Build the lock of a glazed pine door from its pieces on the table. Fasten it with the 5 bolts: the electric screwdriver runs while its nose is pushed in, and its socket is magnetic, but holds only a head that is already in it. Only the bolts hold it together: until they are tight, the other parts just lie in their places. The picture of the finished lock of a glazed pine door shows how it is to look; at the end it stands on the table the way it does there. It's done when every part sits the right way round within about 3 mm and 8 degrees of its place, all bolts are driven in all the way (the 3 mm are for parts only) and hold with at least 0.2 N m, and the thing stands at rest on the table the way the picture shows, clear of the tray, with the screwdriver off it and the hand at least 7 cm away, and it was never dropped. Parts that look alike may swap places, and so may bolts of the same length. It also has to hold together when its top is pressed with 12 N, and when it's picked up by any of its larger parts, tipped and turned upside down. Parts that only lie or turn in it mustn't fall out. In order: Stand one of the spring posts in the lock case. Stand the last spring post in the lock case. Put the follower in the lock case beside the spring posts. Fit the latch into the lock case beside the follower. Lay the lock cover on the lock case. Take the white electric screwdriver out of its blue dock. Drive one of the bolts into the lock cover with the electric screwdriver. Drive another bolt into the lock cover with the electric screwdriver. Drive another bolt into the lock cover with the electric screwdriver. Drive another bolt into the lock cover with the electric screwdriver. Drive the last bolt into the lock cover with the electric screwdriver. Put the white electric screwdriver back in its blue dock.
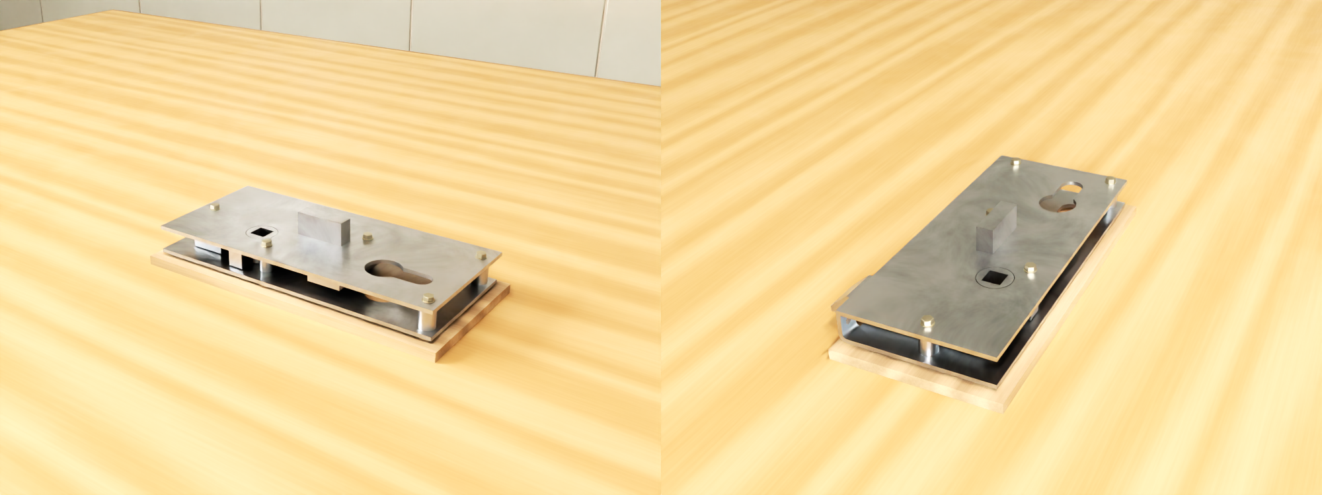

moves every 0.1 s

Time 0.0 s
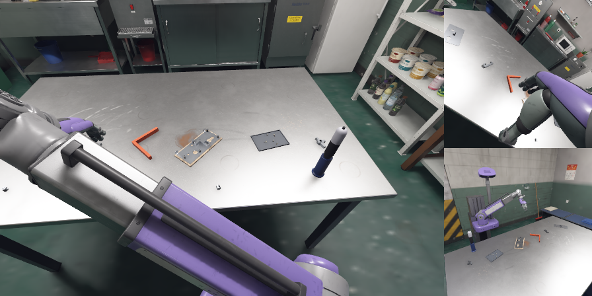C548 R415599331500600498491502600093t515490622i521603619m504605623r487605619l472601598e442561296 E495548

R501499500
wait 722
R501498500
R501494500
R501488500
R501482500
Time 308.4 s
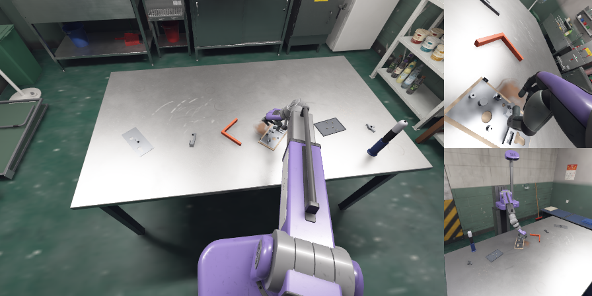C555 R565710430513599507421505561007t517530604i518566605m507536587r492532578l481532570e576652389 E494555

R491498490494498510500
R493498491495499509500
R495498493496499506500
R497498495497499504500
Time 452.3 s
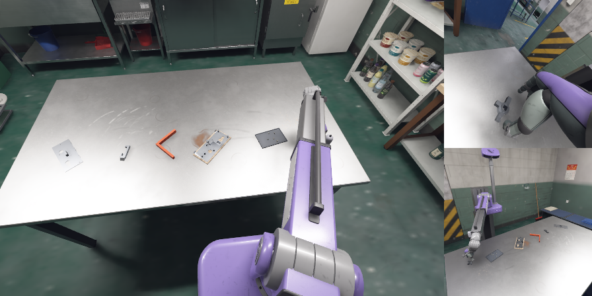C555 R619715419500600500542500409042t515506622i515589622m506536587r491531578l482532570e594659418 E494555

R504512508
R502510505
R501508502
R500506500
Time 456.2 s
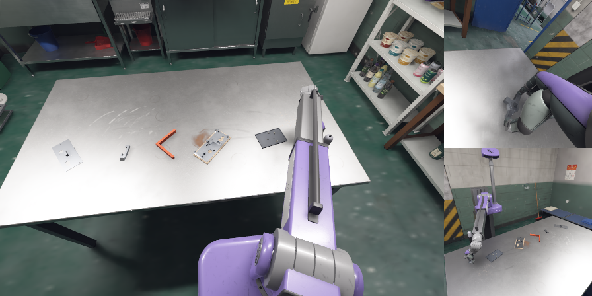C555 R617714422500600500550500413031t515511622i515580623m507533570r492529564l483531556e592659420 E494555

R475484508500483500500t499509499
R471488508500480499500
R469490507500479499500
R469491507500479500500t500509499
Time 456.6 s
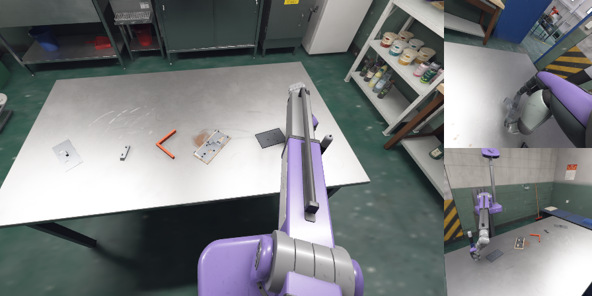C555 R606710425501600500570499429031t514511622i515580623m507533570r492529564l483531556e579655418 E494555

R469492505500479500500
R469495504500478500500t501509499
R469496502500478500500
R470497501500478500500
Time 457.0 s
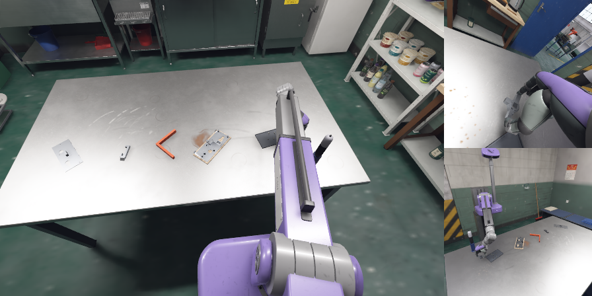C555 R594708427501600500587499451031t515511622i515580623m507533570r492529564l483531556e565653413 E494555

R470497500500478500500
R471497499500479500500
R472496498500479500500
R473495498500479500500
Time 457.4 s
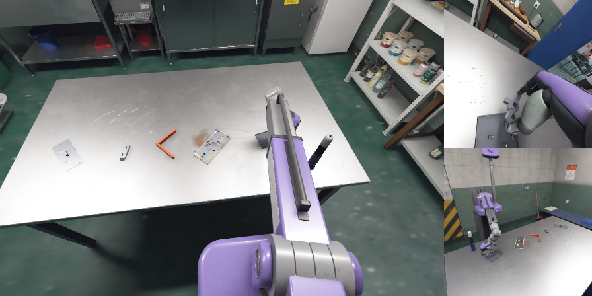C555 R584708427501600500597499477031t515511622i515580623m507533570r492529564l483531556e554652405 E494555

R474496496501478500500
R475496495501478501500
R476495495500478501500
R476494496500479500500
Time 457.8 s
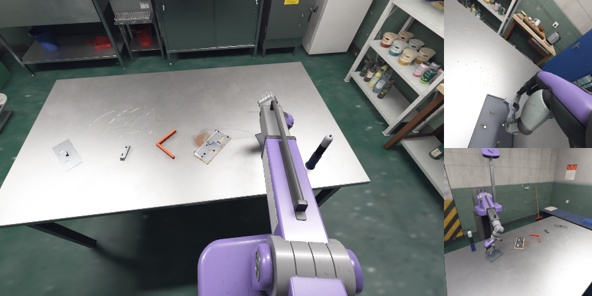C555 R574706426500600500600500506031t515511622i515580623m507533570r492529564l483531556e546651396 E494555

R476495496500479500500
R477497496500479500500
R478498495500478500500
R479497494500479500500
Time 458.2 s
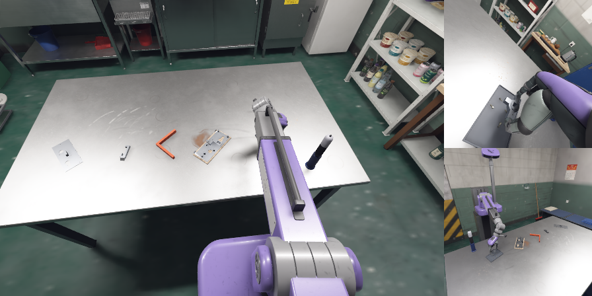C555 R565706424501600500594499533031t515511622i515580623m507533570r492529564l483531556e540650387 E494555

R480497493500479500500
R480497493500479501500
R480498493500478501500
R482499493500478500500
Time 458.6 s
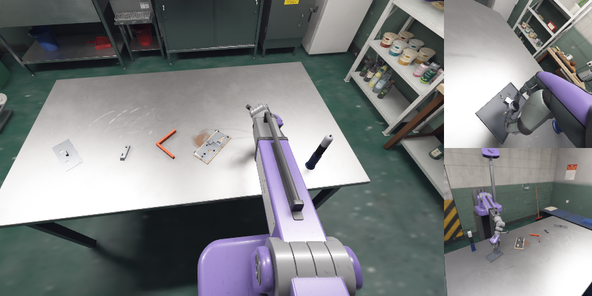C555 R557705422500600500582500558031t515511622i515580623m507533570r492529564l483531556e537649378 E494555

R483499493500478500500
R484499492500479500500
R484498492500479501500
R485498493500479501500
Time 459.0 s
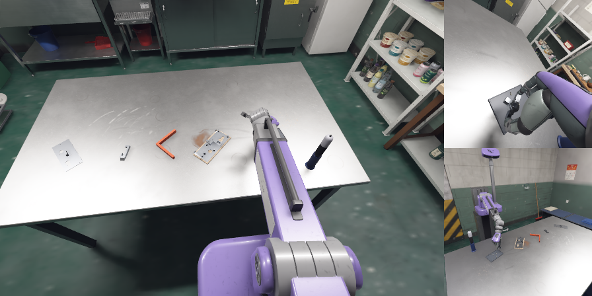C555 R551705419500600500562500578031t515511622i515580623m507533570r492529564l483531556e537648371 E494555

R485498493500479500500
R485498493500479500500
R486498493500478500500
R487498494500478501500
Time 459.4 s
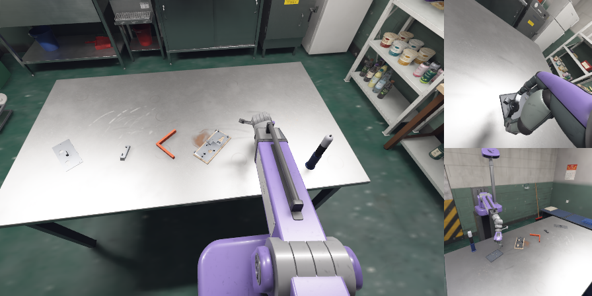C555 R545705417501600500538500593031t515511622i515580623m507533570r492529564l483531556e538648365 E494555

R487498494500479501500
R486498494500479501500
R487499494500479500500t500509499
R488499494500478500500
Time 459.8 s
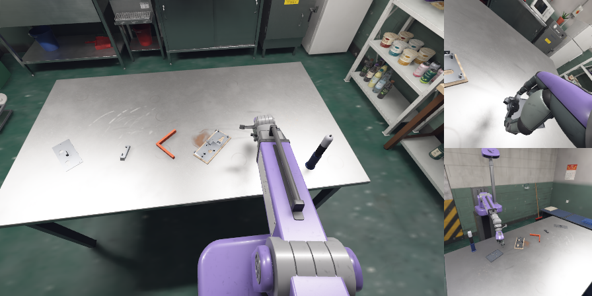C555 R540704415500600501511499599031t515511622i515580623m507533570r492529564l483531556e540647362 E494555

R489500494500478500500
R489499494500478501500
R489499494499479501500
R489499493499479501500
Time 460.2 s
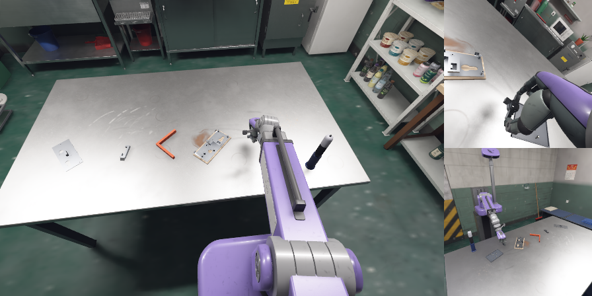C555 R535704413500600501483499598031t515511622i515580623m507533570r492529564l483531556e543647361 E494555

R489500494499479500500
R489501494499478500500
R489500495499478500500
R489500495499479501500
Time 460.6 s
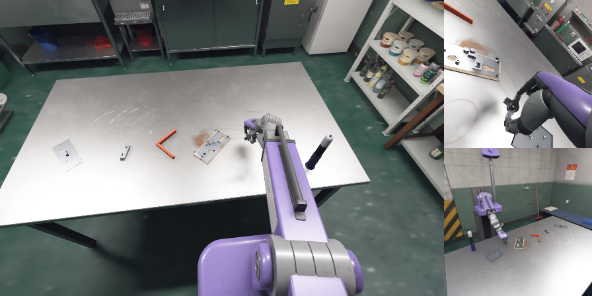C555 R531704411500600501456500590031t515511622i515580623m507533570r492529564l483531556e545647362 E494555

R488500495500479501500
R487500496500479501500
R486500501499478500500
R485500507499478500500
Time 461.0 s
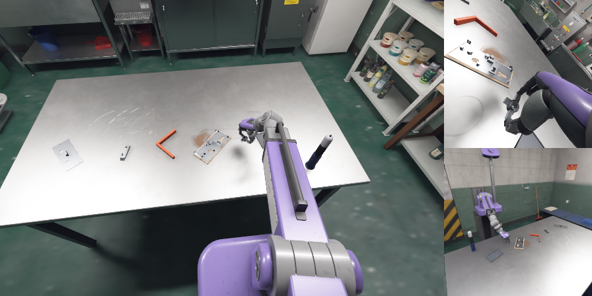C555 R526704410500600500432500574031t515511622i515580623m507533570r492529564l483531556e546648366 E494555

R483501514499478500500
R481501519499479500500
R479502523499479500500
R478502525500479501500
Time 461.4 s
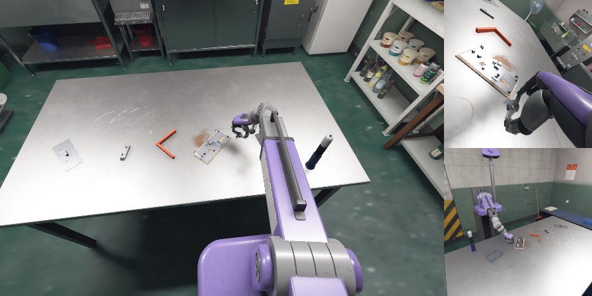C555 R518705417500600500415500552031t515511622i515580623m507533570r492529564l483531556e543648379 E494555

R477502525500478501500
R476502523500478501500
R476501519500479500500
R477500514500479500500
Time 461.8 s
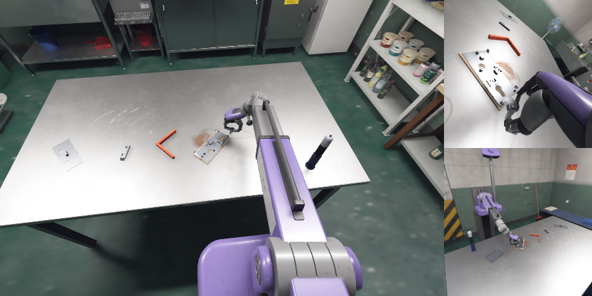C555 R509706425500600500403500526031t515511622i515580623m507533570r492529564l483531556e538650395 E494555

R479500506499479500500
R481501498499478500500
R482502491500479500500
R483502486500479500500
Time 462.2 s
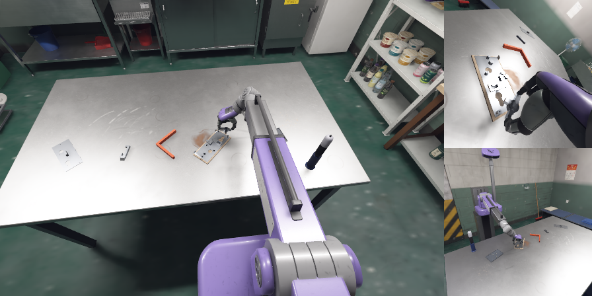C555 R502707425500600500400500498031t515511622i515580623m507533570r492529564l483531556e532651403 E494555

R484502482499479500500
R486501479499478500500
R487501474499478500500
R489500471500478500500
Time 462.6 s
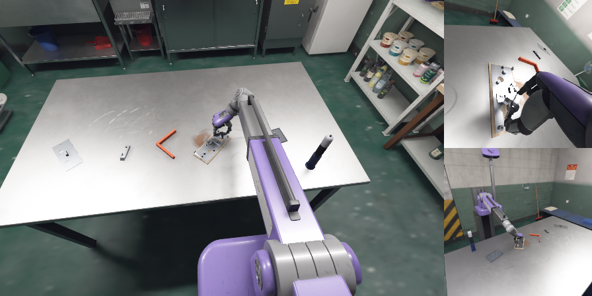C555 R497708416500600500405500470031t515511622i515580623m507533570r492529564l483531556e525652404 E494555

R491500469499479500500
R491501469499479500500
R490503471499479500500
R486505474499478500500
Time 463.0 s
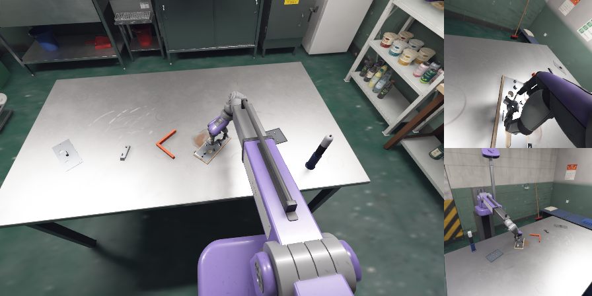C555 R493709405500600500416500445031t515511622i515580623m507533570r492529564l483531556e519653399 E494555

R484506478499478500500
R482507482499479500500
R483506487500481500500
R483505491500484500500
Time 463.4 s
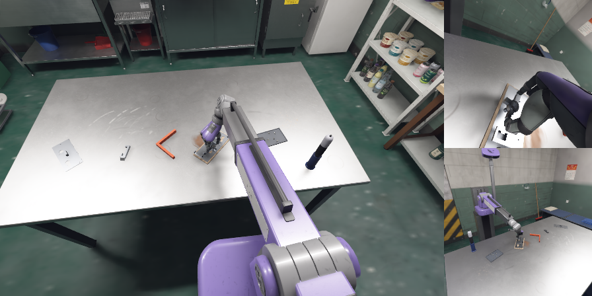C555 R487712399500600500434500425031t515511622i515580623m507533570r492529564l483531556e508655398 E494555

R488503494500488500500
R491502496499493500500
hold
R499499499500499500500
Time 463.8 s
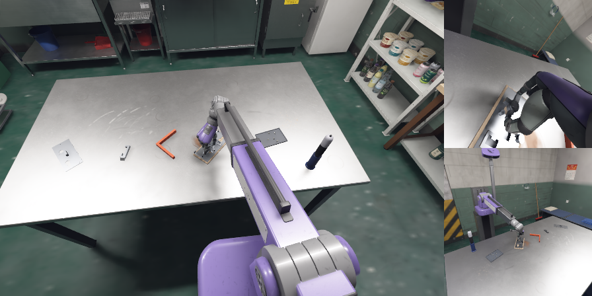C555 R483713398500600499440500420031t515511622i515580623m507533570r492529564l483531556e503656399 E494555

R501498499
hold
hold
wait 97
R500500500499499499500
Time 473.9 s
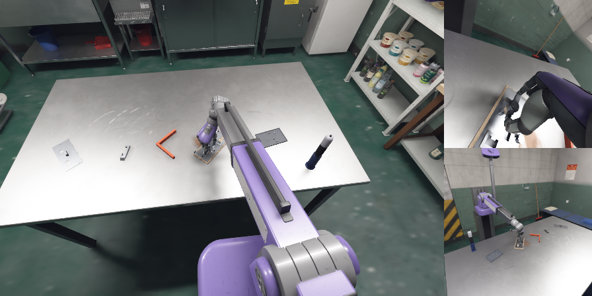C555 R483713398500600500441500419031t515511622i515580623m507533570r492529564l483531556e503656399 E494555

R500501500499497497500
R500503501498496496500
R501505501499496496500
R501506501
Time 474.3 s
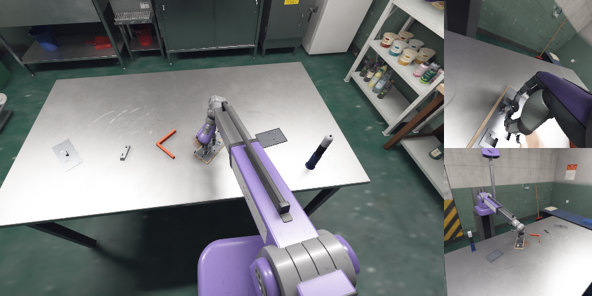C555 R483714398505600498444501417031t515511622i515580623m507533570r492529564l483531556e500658401 E494555

R501506500
R501505500
R501504501
R500502501
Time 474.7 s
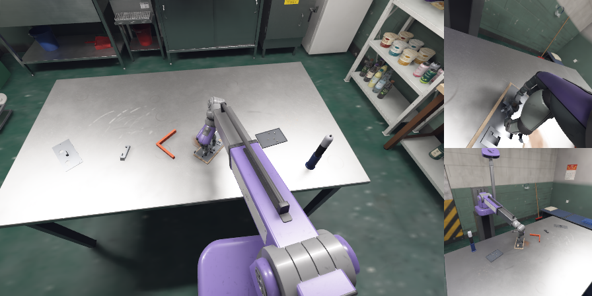C555 R483717399505600498445501417031t515511622i515580623m507533570r492529564l483531556e499660401 E494555

R500501500500501500500
hold
R500500499
hold
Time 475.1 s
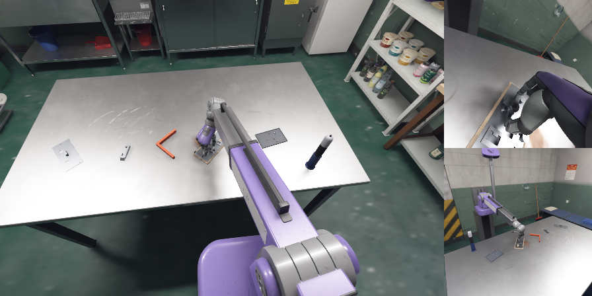C555 R483717399506600498444501417031t515511622i515580623m507533570r492529564l483531556e499660401 E494555

R499500499
hold
R501500498
hold
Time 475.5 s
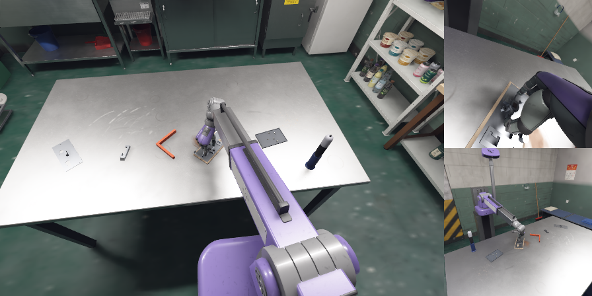C555 R483717399506600498444501417031t515511622i515580623m507533570r492529564l483531556e499660401 E494555

R501500499
hold
R501500500500501500500
R501500500
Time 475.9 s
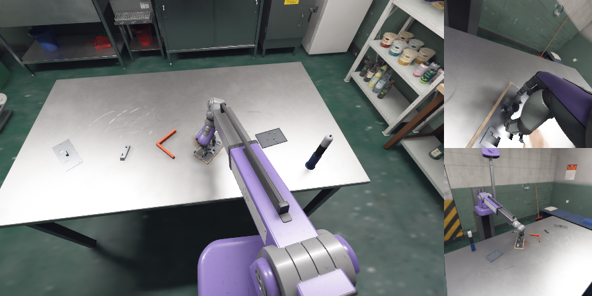C555 R483718399506600498444501417031t515511622i515580623m507533570r492529564l483531556e499660401 E494555

hold
hold
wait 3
Rt499509498
hold
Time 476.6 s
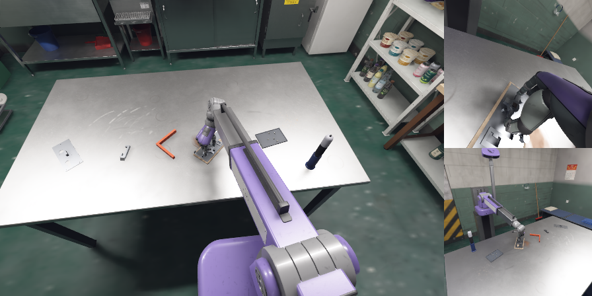C555 R483718399506600498443501418031t515511622i515580623m507533570r492529564l483531556e499660401 E494555

hold
Rt499509499
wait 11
Rt500509499
hold
hold
R500500500500500499500
R500500500499501499500
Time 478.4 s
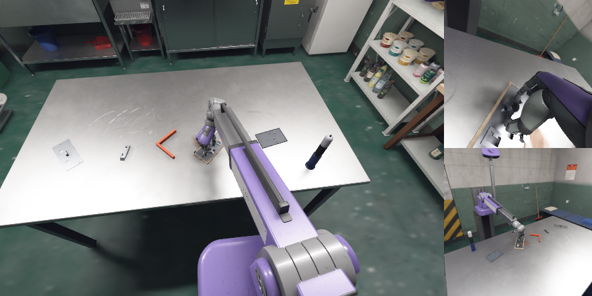C555 R483718399506600498443501418031t515511622i515580623m507533570r492529564l483531556e499660401 E494555

R500500500499501498500
R501501500499501497500
R500501500499500496500
R500501500498500496500
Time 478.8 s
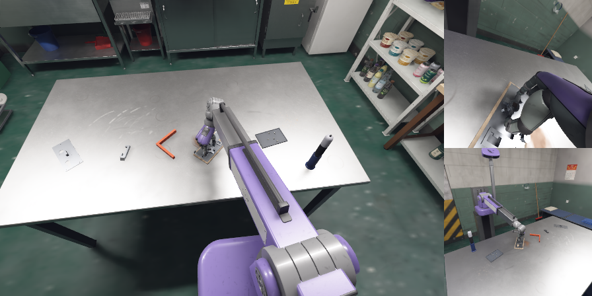C555 R483718399509599496442502418031t515511622i515580623m507533570r492529564l483531556e498661402 E494555

R499501501498500496500
R500501501498501497500
R500501500499501497500
Rt500507499i501490500r500500499
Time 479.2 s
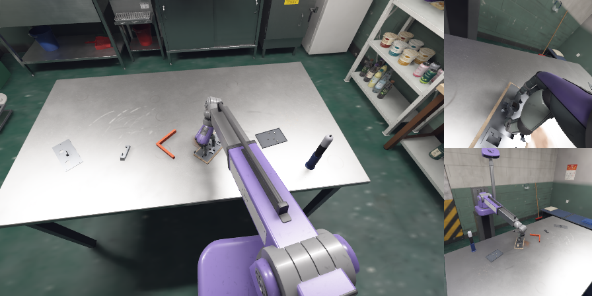C555 R483718399514599494442503419031t515511622i515580623m507533570r492529564l483531556e496661403 E494555

Rt500503500i500496500
R501501501500500499500t500499500i500501500r499500500l499500500
Rr499500500l499500500
Rt500499500r500500499l501500500
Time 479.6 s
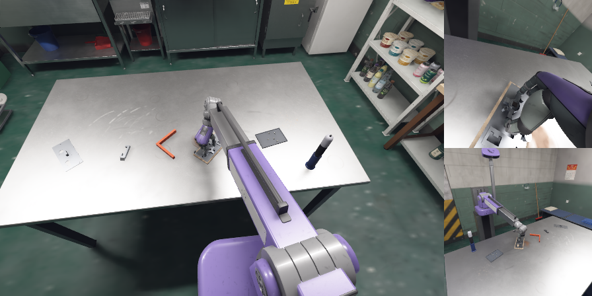C555 R483718399515599494442504419033t515510622i515582623m507533570r492529564l482531556e495661404 E494555

R501498499t500499500i499500500r501500500l501500500
R501495500t500497500i500502500
R500489500t500496500i500504500
R499483501
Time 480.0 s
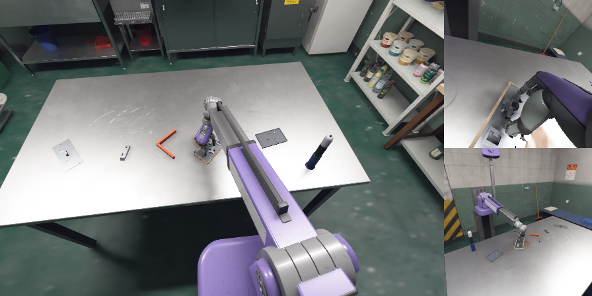C555 R483717399515599494442504419037t515507622i515584623m507533570r493529564l483531556e495660404 E494555

R498478500i500502500m500500503r499500502l500500502
R497477500t500500499i500501500m500502508r499501507l500500505
R497480500t500501500i500501500m500502509r499501506l500500510
R497485501m499502509l500500506
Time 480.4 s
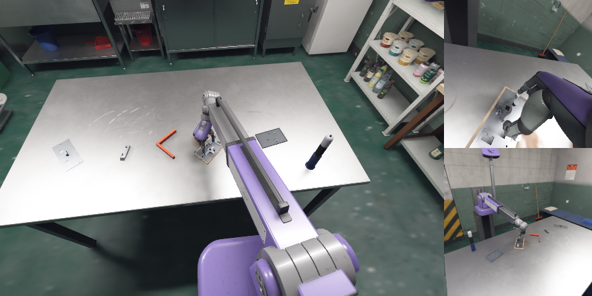C555 R481709400515599494442504419040t515506622i515587623m507534576r492530570l483531561e494653404 E494555

R498491500t500501500i500501500m499502508r500500505l500501508
Rm499502507r500500505
Rm500501505l500501505
R501499500r499501503
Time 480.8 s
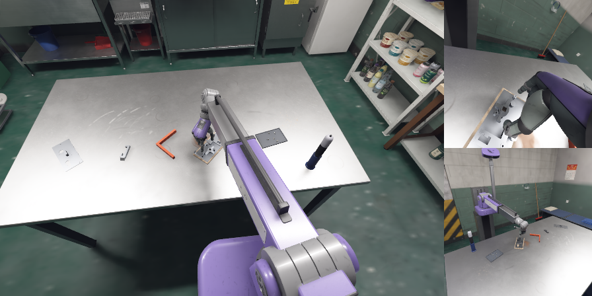C555 R481707400515599494442504419040t515507622i515588622m506536586r492530576l482531568e493652404 E494555

Rl500501502
Rl500501502
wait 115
R501500499500500501500
R502502499501500502500
R504505498501500504500
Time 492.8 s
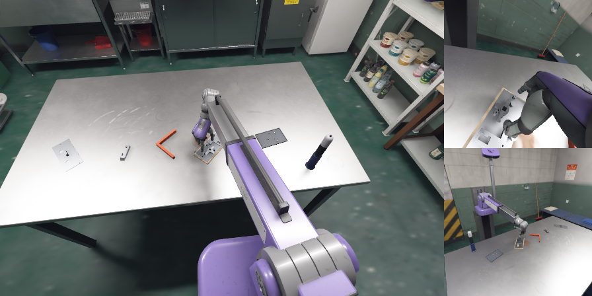C555 R481707400514599494442503419040t515507622i515588622m506536586r491531578l482532570e494652404 E494555

R505509497503500506500
R506513497504499508500
R507515498504499509500
R507515498503499508500
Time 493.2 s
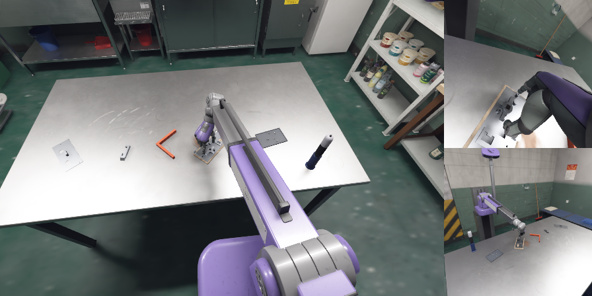C555 R482712399505600498442501418040t515507622i515588622m506536586r491531578l482532570e499656401 E494555

R506514499502500506500
R505512499
R503508500
R501505499
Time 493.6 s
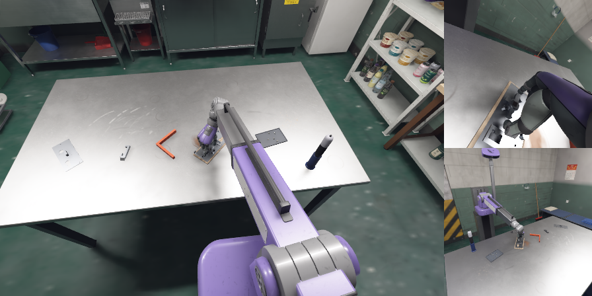C555 R484717400500600499442500418040t515507622i515588622m506536586r491531578l482532570e502660401 E494555

hold
hold
R501499500t500499500
Rt500503500i500497500
Rt500504500i500495500
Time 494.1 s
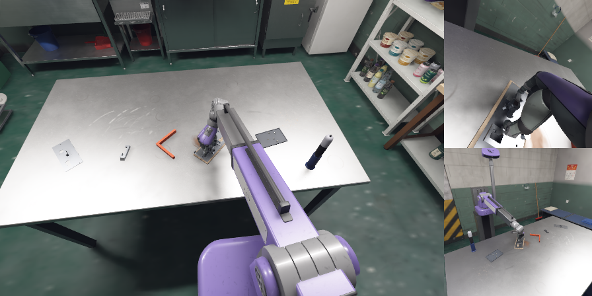C555 R484718400500600499442500418038t515508622i515586623m506536586r491531578l482532570e502661401 E494555

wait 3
Rt500501500
hold
Rt500501500
Rt500503500
Rt500503500
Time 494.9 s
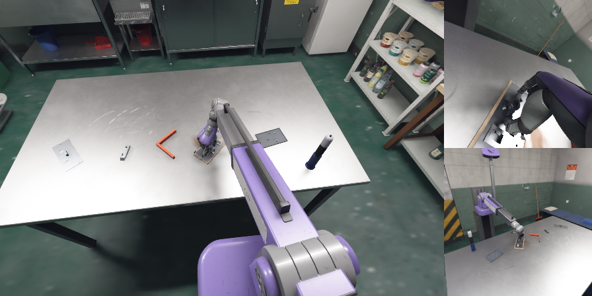C555 R484718400500600499442500418033t515512622i515585622m506536586r491531578l482532570e502661401 E494555

Rt500503500
Rt500500499i500492501
Rt500505499i500487500m500500498r500500498l501500499
Rt501507499i501484500m500498496r501499496l502499496
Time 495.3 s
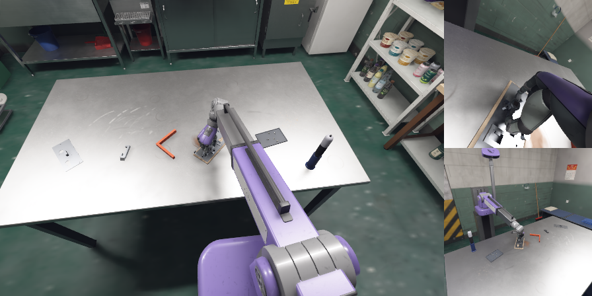C555 R484718400500600499442500418032t515513622i515583623m506536585r491531577l482532569e502661401 E494555

Rt501508500m500498496
Ri501487500m500498496r500499496l502499496
Rm500498496r500499496l501499496
Rt500509499m500499496r500499496l501499496
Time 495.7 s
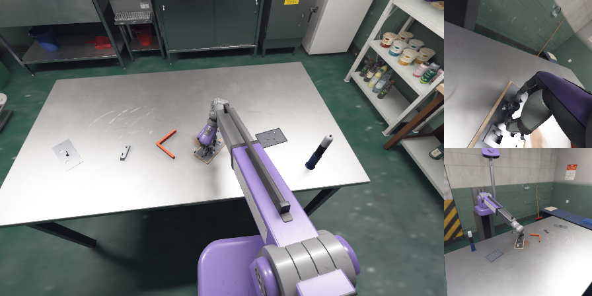C555 R484718400500600499442500418030t515513622i515582623m506533580r492530573l483530564e502661401 E494555

Rm500499496r500499496l501500496
Rm500499496r500499496l501500496
Rm501499496r500499496
Rm501499496r500499496l500500498
Rm500500496r500499496l500500498
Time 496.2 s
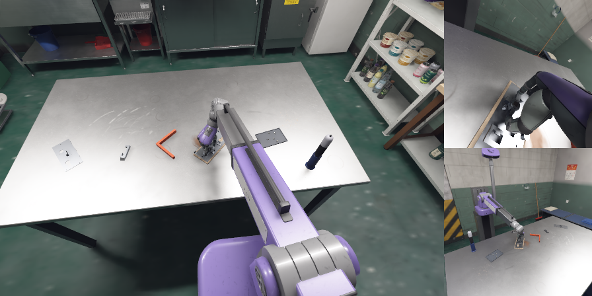C555 R484718400500600499442500418029t515513622i515582623m507532573r492528567l483530558e502661401 E494555

Rm500500497r500500496
Rm500500497l500501499
Rm500501498
Rm500501498r500501498
Rr500501498
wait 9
Rt500508499
hold
hold
hold
hold
hold
hold
R501499500
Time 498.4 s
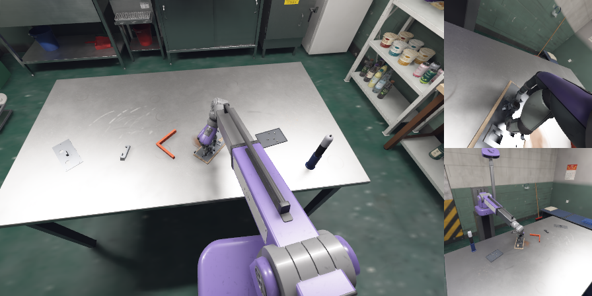C555 R484718400500600499442500418030t515513622i515582623m507533570r492529564l483531557e502661401 E494555

hold
R501498500499499499500
hold
R500499500498499498500i501488500
